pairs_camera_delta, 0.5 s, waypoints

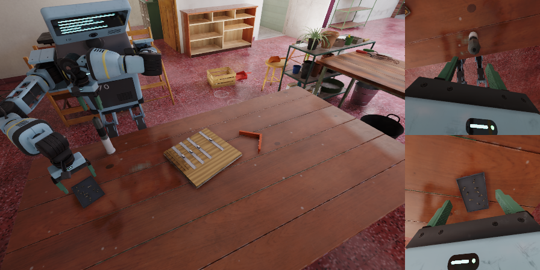R -502 191 789, 3 75 66, -69 49 -53, 100. L -521 -131 917, 3 76 65, -100 2 2, 64. Base. Camera 766, -3 -75 -66

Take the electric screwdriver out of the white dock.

R: position x=-1 y=+0 z=+1 rotation rx=+0.0 ry=-1.1 rz=-1.0 grip=-8 | L: position x=+1 y=+4 z=+2 rotation rx=+0.0 ry=+0.0 rz=+0.2 grip=-3 | base forward=+0 left=+0 turn_left=+0.0
